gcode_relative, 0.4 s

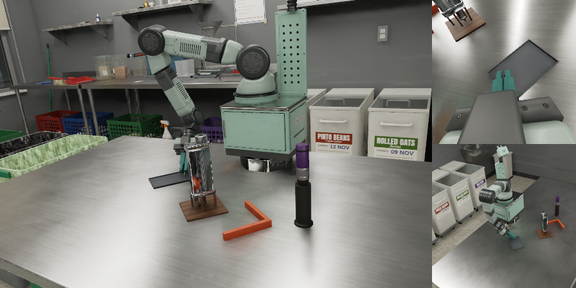R 220 -225 30, 72 25 -64, 33 -94 0, 6. Camera 1164 505 480, -81 -50 -29, -50 86 -9

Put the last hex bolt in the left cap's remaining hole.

G91 G1 X-0.4 Y0.9 Z47.8 A0.0 B0.0 C0.0 S0.1
